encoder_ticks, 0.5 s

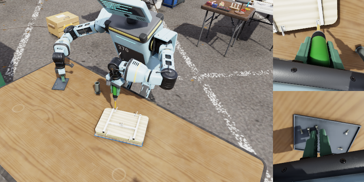R joints 67 62 -58 103 68 -84 69, 452 -379 34, 0 0 -100, 54 84 0, 7. L joints 109 39 -82 112 88 -96 73, 454 158 206, -1 0 -100, 2 -100 0, 33. Torso joints 431. Base. Camera 1232 803 1094, -64 -40 -65, -58 81 7
2813,2756,1383,3217,2822,1095,2829,7,3285,2492,1115,3317,3052,957,2877,33,431,0,0,2048

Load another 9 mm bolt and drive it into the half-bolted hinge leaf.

2807,2752,1381,3209,2816,1104,2826,9,3286,2492,1116,3317,3052,956,2879,23,431,0,0,2048
